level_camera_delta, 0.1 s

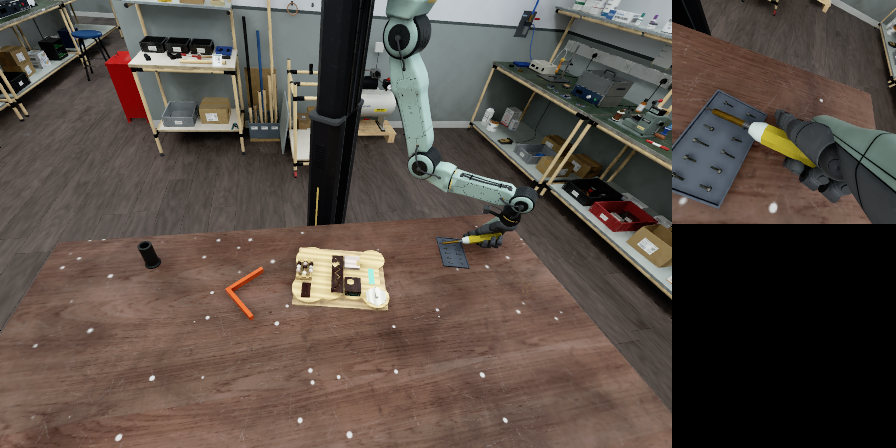R 631 820 765, -14 85 -51, 19 53 83, 0, tips 79 115 95, 28 44 91, 7 39 71, -14 37 61. Base. Camera 1592, 6 68 73, 100 -9 0

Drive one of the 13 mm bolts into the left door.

R500499504500497500500t500499500i500500496m499503498r498504498 B500500500
